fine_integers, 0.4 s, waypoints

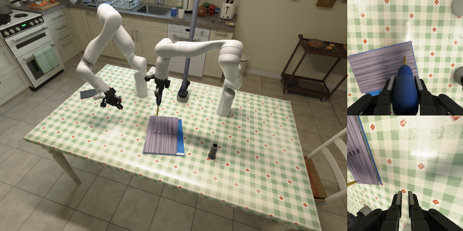R 363 -353 883, -13 46 -88, 0 -89 -46, 11. L 308 -86 1007, -1 -11 -99, -100 -1 1, 33. Camera 1116 223 1705, -68 -18 -71, -29 96 4
36308,-35296,88308,-26582,-447,1673,1100,30785,-8553,100733,21739,-21486,1040,3309

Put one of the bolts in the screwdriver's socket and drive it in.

32145,-44729,88069,-27008,7930,2812,1100,27623,-11877,99604,22164,-22169,-111,38
